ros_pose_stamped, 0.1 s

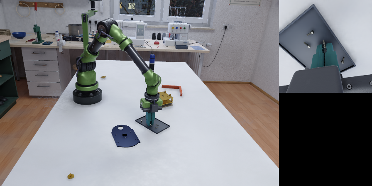R 344 -288 17, 0 0 -100, -96 -28 0, 6. Camera 222 -1189 571, 7 91 -41, 100 -5 4
pose: {position: {x: 0.3440, y: -0.2877, z: 0.0172}, orientation: {x: 0.800, y: -0.600, z: -0.002, w: 0.000}}
gripper: {position: 0.0060}

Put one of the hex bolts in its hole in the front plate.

pose: {position: {x: 0.3450, y: -0.2839, z: 0.0312}, orientation: {x: 0.800, y: -0.600, z: -0.013, w: -0.008}}
gripper: {position: 0.0005}
